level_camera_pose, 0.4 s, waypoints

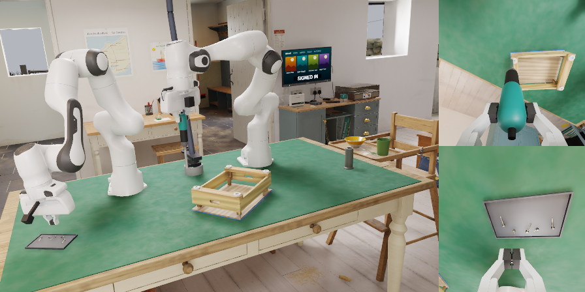R -626 568 1177, 13 99 5, -95 11 28, 2. L -159 264 1384, 0 100 0, 55 0 84, 35. Camera 650, -2 27 96, 100 6 0
R343642544513599505405511528002 L460566596500600500555500584035

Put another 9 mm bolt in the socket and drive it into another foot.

R365636556539591517417527549000 L449555597500600500538500593025
